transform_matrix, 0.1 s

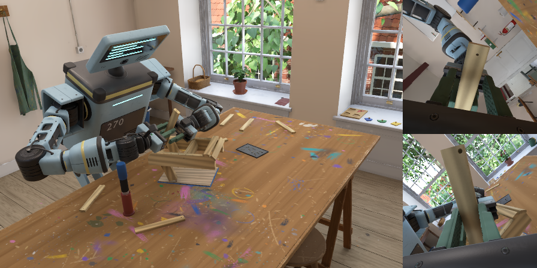R 478 -76 345, -1 100 0, 87 1 -50, 27. L 450 -62 298, 1 -100 0, 87 1 -50, 42. Base. Camera 1383 -965 868, -59 70 -40, 78 62 -6
right matrix: 0.499 0.866 -0.008 0.478 0.002 0.008 1.000 -0.076 0.866 -0.499 0.003 0.345; gripper: 0.027
left matrix: -0.499 0.866 0.008 0.450 -0.003 0.007 -1.000 -0.062 -0.866 -0.499 -0.001 0.298; gripper: 0.042
base: 0.000 0.000 0.000

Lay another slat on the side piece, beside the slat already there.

right gripper: 0.017
left matrix: -0.501 0.865 0.009 0.451 -0.003 0.009 -1.000 -0.064 -0.865 -0.501 -0.002 0.299
